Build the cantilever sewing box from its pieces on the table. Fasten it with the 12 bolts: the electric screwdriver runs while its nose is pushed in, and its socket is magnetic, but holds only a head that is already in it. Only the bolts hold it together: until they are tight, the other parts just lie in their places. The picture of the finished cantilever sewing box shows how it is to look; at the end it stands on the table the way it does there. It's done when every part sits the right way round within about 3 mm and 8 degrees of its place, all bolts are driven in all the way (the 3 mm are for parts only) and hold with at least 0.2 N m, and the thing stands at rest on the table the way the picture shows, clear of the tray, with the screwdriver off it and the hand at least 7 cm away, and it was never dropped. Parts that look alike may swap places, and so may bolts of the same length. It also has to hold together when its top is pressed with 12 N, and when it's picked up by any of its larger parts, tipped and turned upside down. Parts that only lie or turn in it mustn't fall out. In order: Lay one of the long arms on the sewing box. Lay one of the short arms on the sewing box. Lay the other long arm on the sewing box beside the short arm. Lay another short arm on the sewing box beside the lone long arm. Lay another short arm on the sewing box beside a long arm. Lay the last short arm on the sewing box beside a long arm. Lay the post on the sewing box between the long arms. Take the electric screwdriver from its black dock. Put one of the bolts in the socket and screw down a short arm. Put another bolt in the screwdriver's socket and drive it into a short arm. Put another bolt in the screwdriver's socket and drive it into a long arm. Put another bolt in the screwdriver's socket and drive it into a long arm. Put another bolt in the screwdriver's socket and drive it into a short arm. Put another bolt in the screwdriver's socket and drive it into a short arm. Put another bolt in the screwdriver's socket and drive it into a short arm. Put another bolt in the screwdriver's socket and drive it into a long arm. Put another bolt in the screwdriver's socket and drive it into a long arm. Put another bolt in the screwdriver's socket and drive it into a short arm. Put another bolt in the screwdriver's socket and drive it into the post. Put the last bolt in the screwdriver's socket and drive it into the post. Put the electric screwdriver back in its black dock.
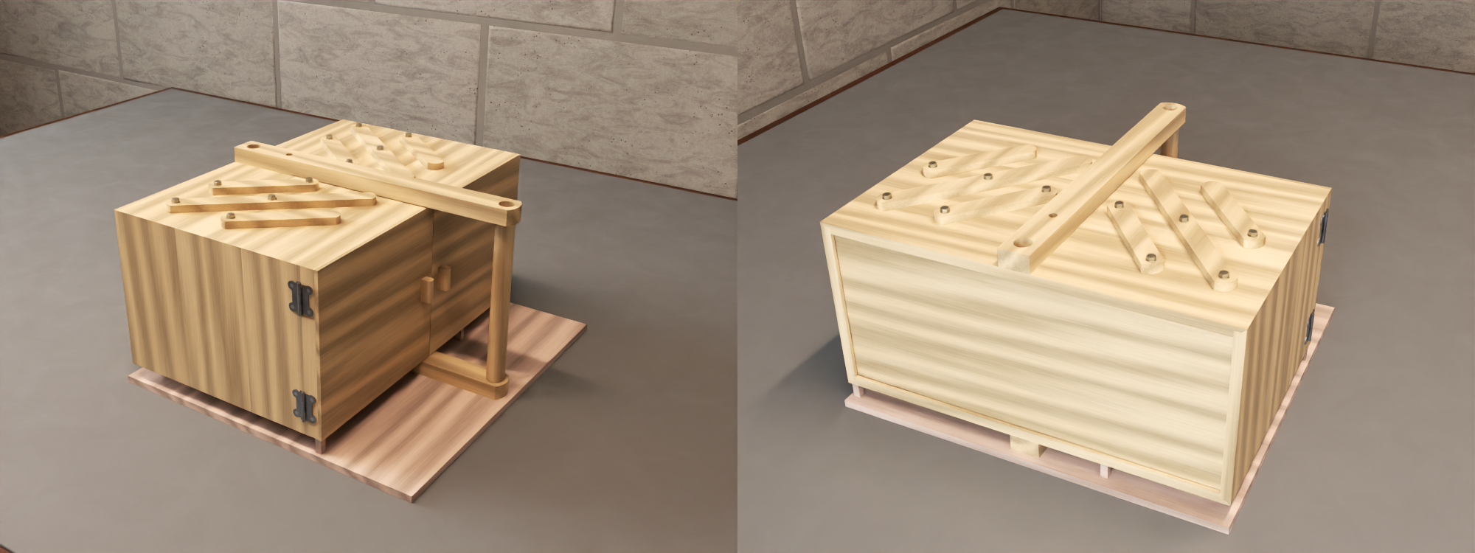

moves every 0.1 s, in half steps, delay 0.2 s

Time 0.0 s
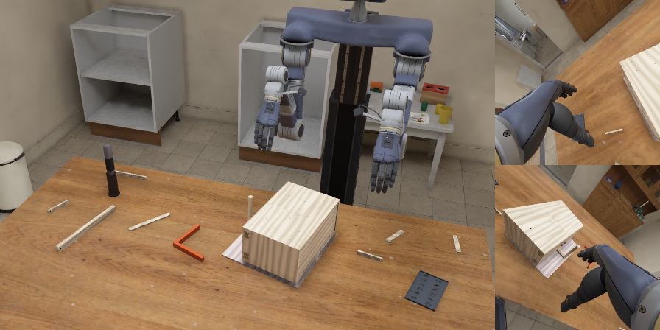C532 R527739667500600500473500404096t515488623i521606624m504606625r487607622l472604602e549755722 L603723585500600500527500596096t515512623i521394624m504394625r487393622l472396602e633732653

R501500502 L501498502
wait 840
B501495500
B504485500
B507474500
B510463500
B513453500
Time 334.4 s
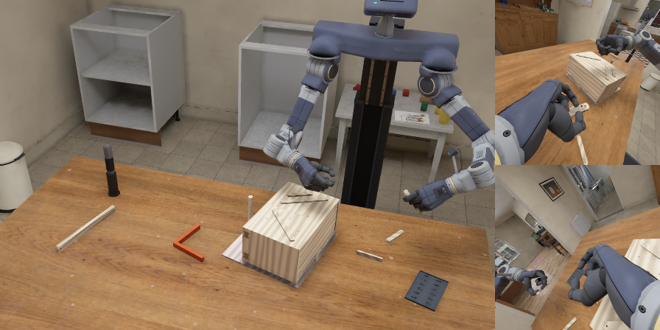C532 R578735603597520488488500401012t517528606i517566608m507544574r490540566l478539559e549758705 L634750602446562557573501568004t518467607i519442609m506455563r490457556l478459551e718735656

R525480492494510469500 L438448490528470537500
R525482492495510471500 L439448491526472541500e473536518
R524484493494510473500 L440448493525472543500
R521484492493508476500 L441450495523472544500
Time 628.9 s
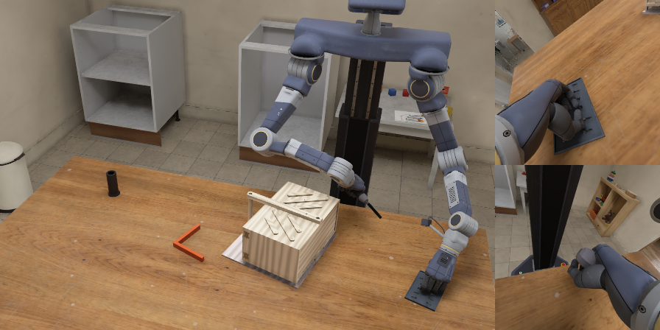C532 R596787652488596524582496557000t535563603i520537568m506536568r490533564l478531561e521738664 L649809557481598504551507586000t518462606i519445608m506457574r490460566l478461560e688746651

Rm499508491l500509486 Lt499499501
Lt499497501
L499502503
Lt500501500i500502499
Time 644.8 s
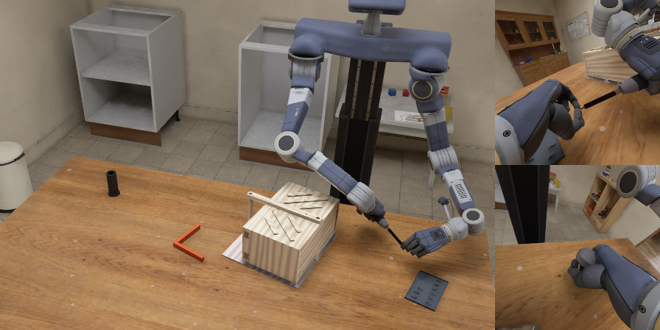C532 R610794627487596524582496557000t535563603i520537568m505536568r491533564l478531561e541731644 L635790581441579516572543554000t518461606i519449609m507456565r490458557l478459552e683750660

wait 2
Lt500496497
Rl500510485
hold
Lt500498500i501504497
hold
Rm501508490
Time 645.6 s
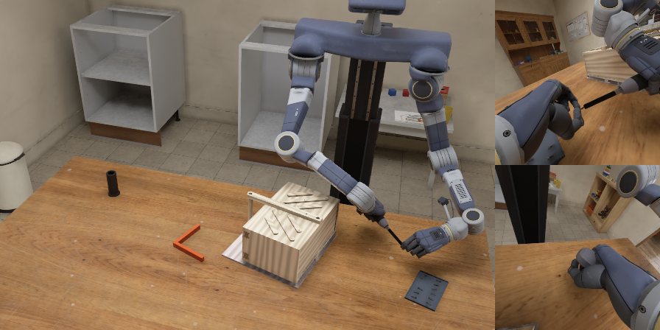C532 R610794627487596524582496557000t535563603i520537568m505536568r491533564l478531561e541731644 L635790581441579516572543554000t518460605i519449608m507456565r490458557l478459552e683750660

Ri501508491
hold
hold
Rm500508491
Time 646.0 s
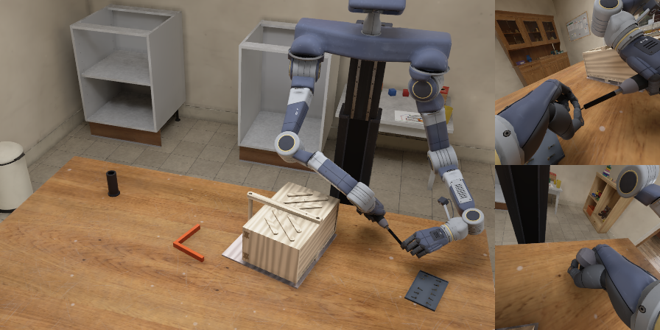C532 R610794627487596525582496557000t535563603i520537568m505536568r490533564l478531561e541731644 L635790581441579515572543554000t518460605i520450608m507456565r490458557l478459552e683750660

hold
hold
Rm499508491
hold
hold
hold
hold
hold
hold
Rr498510488
hold
Rm500508491
Rr499510488
hold
hold
hold
hold
Rl499510485
hold
hold
Rr500510488
hold
hold
hold
hold
hold
hold
Rl500510485
hold
Rm500508492r499510488
hold
hold
hold
hold
hold
Rm500508491
hold
hold
hold
hold
hold
hold
hold
hold
Rr498510488
hold
hold
hold
hold
hold
Rr499510489
hold
hold
hold
Rr500510488
hold
hold
hold
hold
hold
hold
hold
Rr499510488
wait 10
Rr498510488
hold
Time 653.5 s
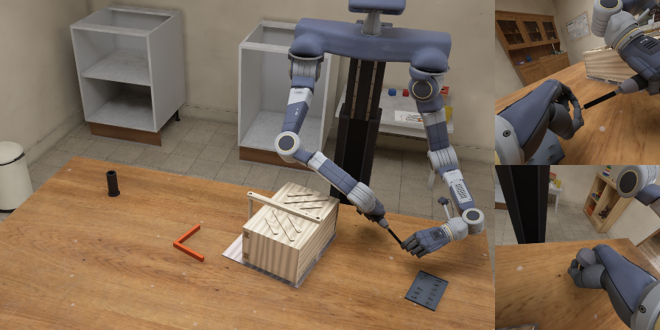C532 R610794627487596525582496557000t535563603i520537568m506536568r491533564l478531561e541731644 L635790581441579515572543554000t518460605i520450608m507456565r490458557l478459552e683750660

hold
Rl499510485
Rm499508490
Rr499510488
hold
hold
hold
Rm500508491
Rr500510488
hold
hold
hold
hold
Rm500508491
hold
hold
hold
Ri500508491l500511485
hold
Rr499510489
Ri501508491
hold
hold
hold
hold
Rl499510485
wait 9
Rr498510488
hold
Ri502508491
hold
Rr499510488
Rm501508492
hold
Ri501508491
Rr499510488 Lt500501500i500499499m500500503r500501502l501501502
Rm500508491 Lt500505501i499493500m499501507r500501504l500501503
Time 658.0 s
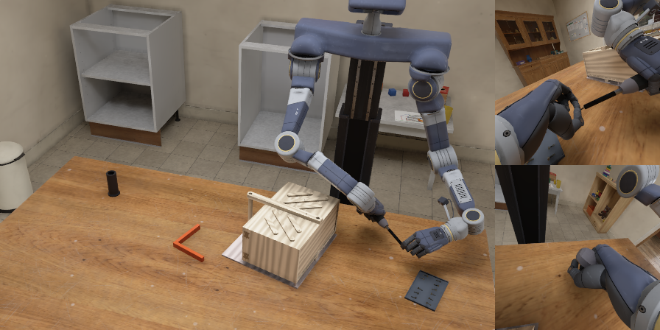C532 R610794627487596525582496557000t535563603i520537568m506536568r490533564l478531561e541731644 L635790581441579515572543554000t518460605i520450608m507456565r490458557l478459552e683750660

Lt499507501i498490500m499501508r500501508l501502506
Lm500500503l500501504
Rm499508491 Lm500500502l500500503
Lm500500502l500500502
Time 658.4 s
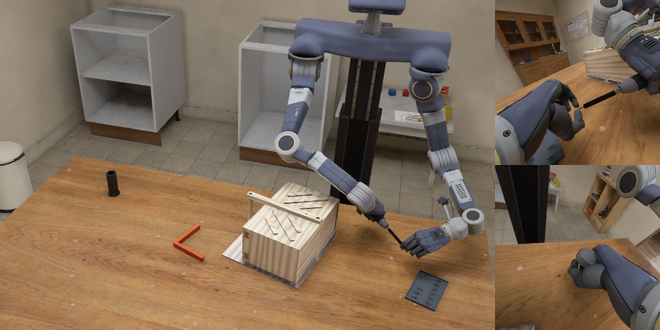C532 R610794627488596524582496557000t535563603i520537568m506536568r491533564l478531561e541731644 L635791581441579515572543554002t517466606i518441607m506457572r490460565l479461557e683750660

Ri500508491r500510488 L501496502m500500502
R498498504 L503494501
R495496507l500511485 L503488498
R493492511 L505482497501500497500
R492486514500504500500 L506476499501502497500
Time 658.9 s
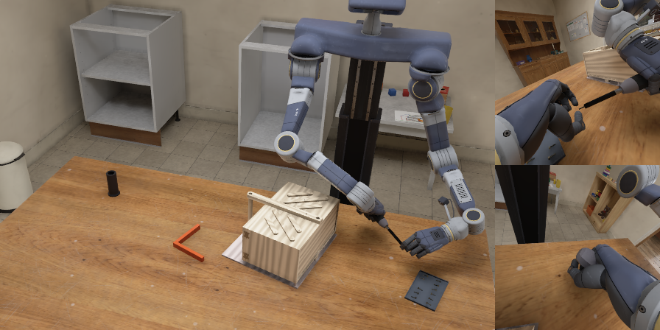C532 R610794627488596524582496557000t535563603i520537568m505536568r491533564l478531561e540731645 L635790580441579516572543554004t517467606i518439608m506457574r490459566l479461559e683750659

R490476515503508501500e478498506 L506470499502504496500
R490458510507516500500m500508491 L503466498503504494500
R490442499512524500500 L500466500502504492500
R491426489516532500500r499510488 L499468498505506488500
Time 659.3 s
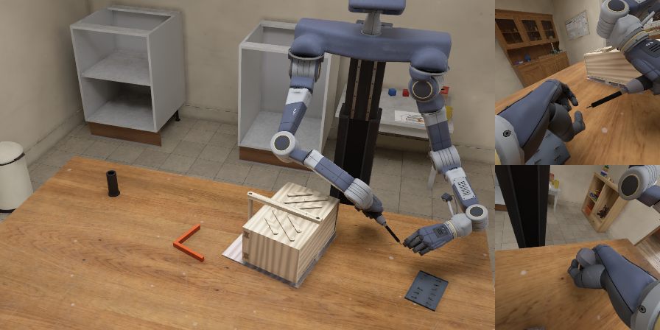C532 R608791629488596526584496554000t535563603i520537568m505536568r491533564l478531561e537732646 L637785580443580517574541554004t517467606i518439608m506457574r490459566l479461559e685749658

R492412479519540501500i501507491e471488498 L498476497507508484500
R493408472521542500500 L498486497508508482500
R490410467522542499500 L500498496509506479500
R487412466525542499500 L499512494509506479500
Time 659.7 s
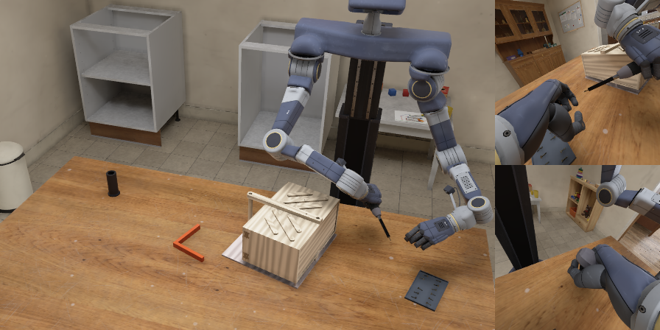C532 R607773627497591542596491528000t535563603i520537568m505536568r491533564l478531561e529730647 L637779579453585524580530551004t517467606i518439608m506457574r490459566l479461559e690746653

R484414465525542499500e477482497 L497522495507506480500e517478465
R481418463526542497500 L497524495508504482500
R475420461528542496500 L500522496508500482500
R470422460529540495500 L498518497507500484500
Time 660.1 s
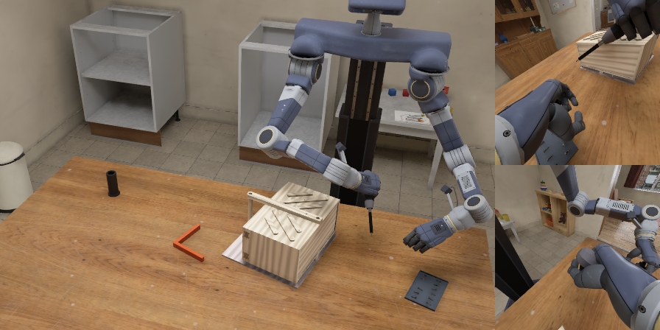C532 R605755620511582556599488498000t535563603i520537568m505536568r491533564l478531561e526728648 L638782577467589531586515549004t517467606i518439608m506457574r490459566l479461559e693743647

R467426459531538494500l499510486e476486502 L498514497505500488500
R463430459532538491500r498510489 L499508498502500492500
R456434461532538491500 L498502501501500495500
R452440461532536491500i501507491
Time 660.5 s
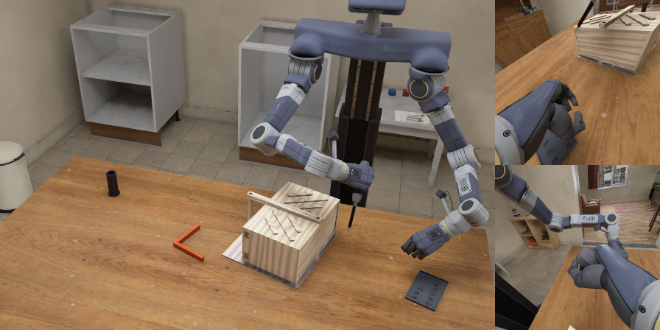C532 R600738611533567567593489464000t535563603i520537568m505536568r491533564l478531561e521725649 L638786576477590536587502549004t517467606i518439608m506457574r490459566l479461559e694740642

R448444463532534488500
R443450466531534486500e475494517
R437456467533532485500
R431462468534530483500r499510488
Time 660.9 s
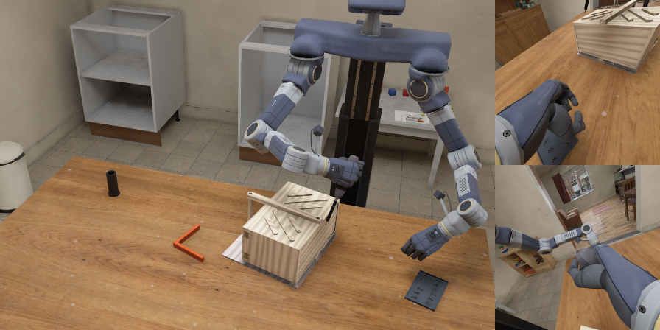C532 R591723601558545569578495438000t535563603i520537568m505536568r490533564l478531561e516725652 L638787576480591537587500549004t517467606i518439608m506457574r490459566l479461559e694740641

R427468473533530481500
R422474478532528479500
R424482484532524479500r500510489
R434494490527520482500e486506524
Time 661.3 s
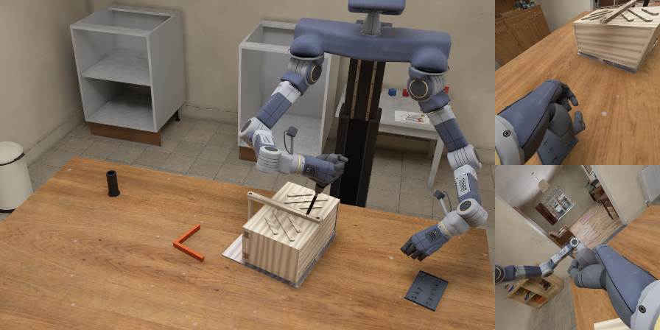C532 R576714593578518560560505420000t535563603i520537568m505536568r490533564l478531561e511726657 L638787576479591537587500549004t517467606i518439608m506457574r490459566l479461559e694740642

R449504495520514486500
R464510498511510491500
R481512499507506496500
R494510501
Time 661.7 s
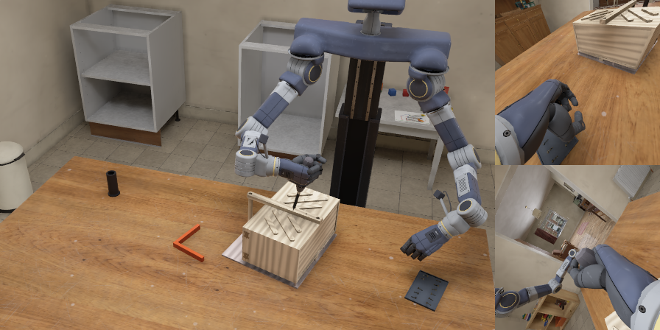C532 R560712589588492547548515414000t535563603i520537568m505536568r491533564l478531561e509729664 L638787576480591537587500549004t517467606i518439608m506457574r490459566l479461559e694739642

R500508504
R502506503
Rl499510485
R502500503
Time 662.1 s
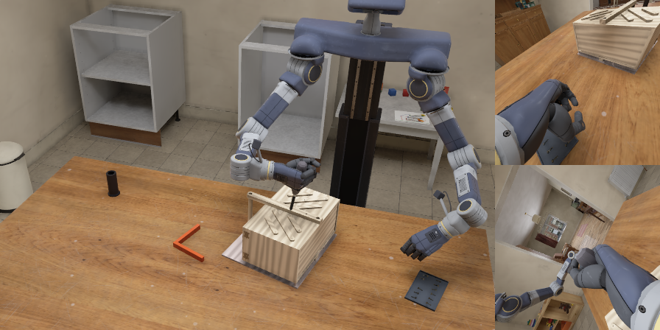C532 R559714589588490546547517413000t535563603i520537568m505536568r491533564l478531561e509730665 L638787576479591537587500549004t517467606i518439608m506457574r490459566l479461559e694739641

hold
R499498503499500503500r499510489
R499498503
hold
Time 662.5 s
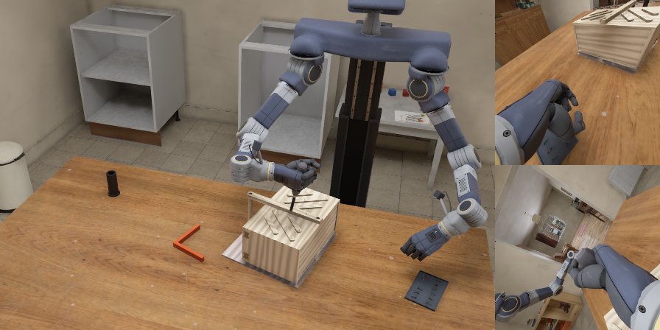C532 R559715589588490546547517413000t535563603i520537568m505536568r491533564l478531561e509730665 L638787576480591537587500549004t517467606i518439608m506457574r490459566l479461559e694739641

Rm501508491
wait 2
Rl500511486
hold
Rm500508491
Rr498510489
hold
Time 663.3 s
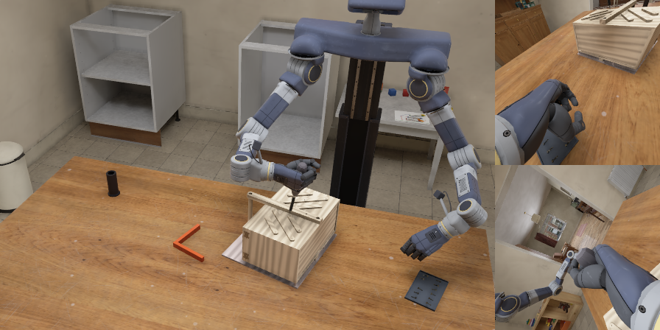C532 R559715589588490546547517413000t535563603i520537568m506536568r490533564l478531561e509730665 L638787576480591537587500549004t517467606i518439608m506457574r490459566l479461559e694739641

Rm499508491
hold
hold
hold
Rr499510489
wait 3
Rl499510486
Rr500510489
hold
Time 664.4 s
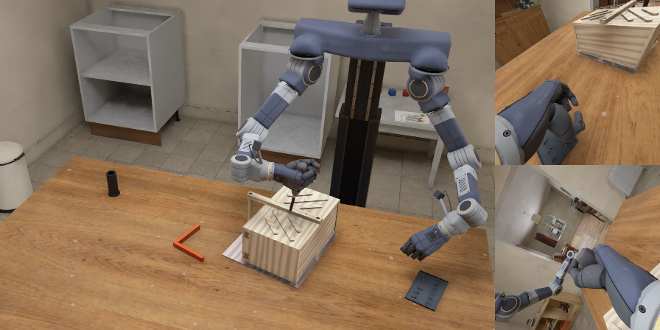C532 R559715589588490546547517413000t535563603i520537568m505536568r490533564l478531561e509730665 L638787576480591537587500549004t517467606i518439608m506457574r490459566l479461559e694739641

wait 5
Rm500508490
hold
hold
hold
Rr499510488
hold
Rm501508491
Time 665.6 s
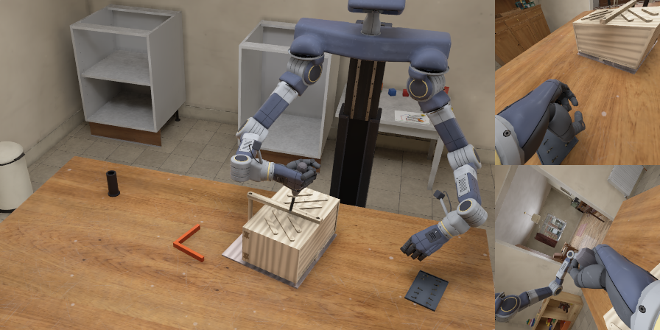C532 R559715589588490546547517413000t535563603i520537568m505536568r491533564l478531561e509730665 L638787576480591537587500549004t517467606i518439608m506457574r490459566l479461559e694739641

hold
hold
Rm500508491
hold
hold
Rr498510489
hold
hold
Rm499508491
hold
Rr499510489
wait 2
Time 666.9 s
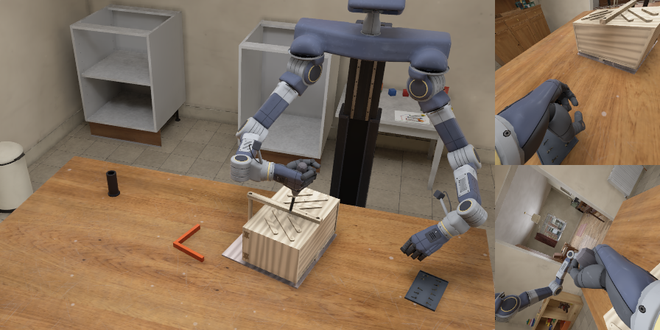C532 R559715589588490546547517413000t535563603i520537568m505536568r490533564l478531561e509730665 L638787576480591537587500549004t517467606i518439608m506457574r490459566l479461559e694739641

hold
Rm500508492
Rr500510489
hold
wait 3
